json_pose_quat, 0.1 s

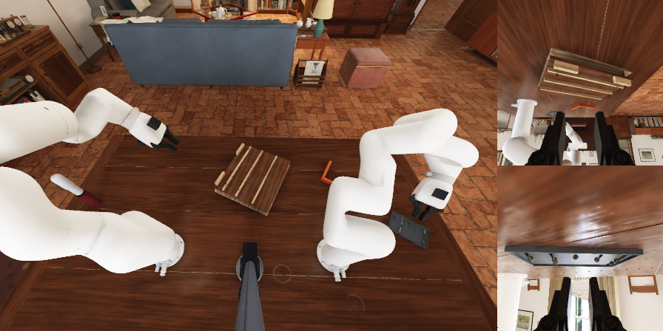R 219 -714 58, -67 37 -65, -49 -87 0, 18. L 414 328 250, 0 -64 -77, 100 0 0, 30. Camera -87 2 799, 59 2 -81, 3 -100 0
{"right": {"position": [0.219, -0.714, 0.058], "rotation": [0.106, -0.878, 0.229, 0.408], "gripper": 0.018}, "left": {"position": [0.414, 0.328, 0.250], "rotation": [0.240, 0.664, 0.665, -0.242], "gripper": 0.030}}

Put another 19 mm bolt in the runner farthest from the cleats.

{"right": {"position": [0.214, -0.711, 0.052]}}
